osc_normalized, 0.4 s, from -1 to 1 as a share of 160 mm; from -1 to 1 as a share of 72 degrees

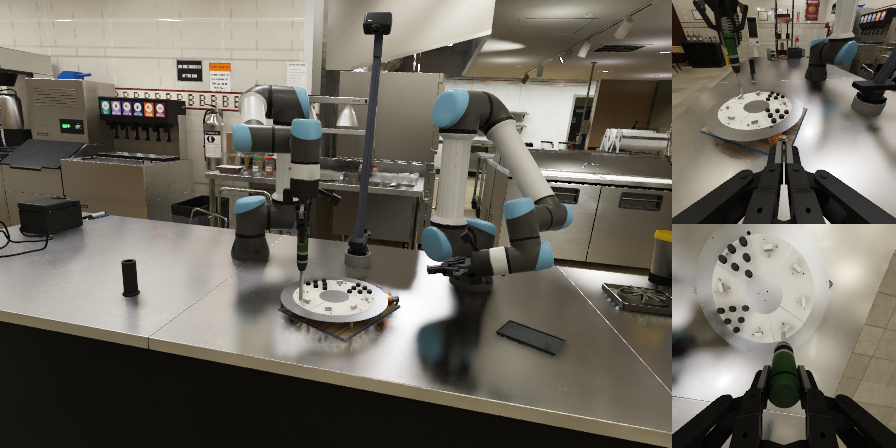R 478 -77 236, 1 0 -100, 98 21 1, 30. L 347 283 137, -9 -95 -30, -100 9 0, 2. Camera 1476 230 532, -95 -21 -25, -23 97 5

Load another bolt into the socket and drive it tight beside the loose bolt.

[-0.007, 0.010, -0.001, 0.000, 0.000, 0.000, 1.00, 0.000, 0.000, 0.000, 0.000, 0.000, 0.000, 1.00]
